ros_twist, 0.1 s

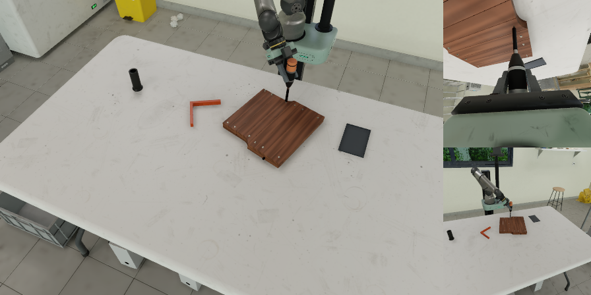R 535 154 931, 33 58 -75, -87 50 0, 36. Base. Camera 1634 403 1849, -56 -29 -77, -42 91 -3

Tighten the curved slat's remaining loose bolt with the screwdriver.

twist: {linear: {x: 0.000, y: 0.001, z: -0.015}, angular: {x: 0.00, y: 0.00, z: 0.00}}
gripper: {position: 0.026}
cmd_vel: {linear: {x: 0.000, y: 0.000}, angular: {z: 0.00}}
